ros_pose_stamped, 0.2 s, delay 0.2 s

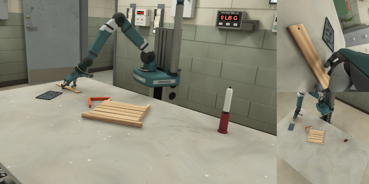R 635 -69 0, 18 -40 -90, 91 41 0, 30, tips 16 16 107, 16 78 108, 7 44 74. Base. Camera 905 1599 501, -42 -86 -29, -90 42 6
pose: {position: {x: 0.6345, y: -0.0692, z: 0.0004}, orientation: {x: 0.529, y: 0.819, z: -0.123, w: 0.187}}
gripper: {position: 0.0300}
thumb: {thumb_x: 0.0157, thumb_y: 0.0159, thumb_z: 0.1069}
index: {index_x: 0.0161, index_y: 0.0781, index_z: 0.1076}
middle: {middle_x: 0.0065, middle_y: 0.0437, middle_z: 0.0737}
base: {forward: 0.0000, left: 0.0000, turn_left: 0.000}

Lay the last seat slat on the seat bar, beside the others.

pose: {position: {x: 0.6346, y: -0.0691, z: -0.0018}, orientation: {x: 0.529, y: 0.819, z: -0.123, w: 0.187}}
gripper: {position: 0.0248}
thumb: {thumb_x: 0.0162, thumb_y: 0.0189, thumb_z: 0.1069}
index: {index_x: 0.0166, index_y: 0.0746, index_z: 0.1076}
middle: {middle_x: 0.0065, middle_y: 0.0438, middle_z: 0.0737}
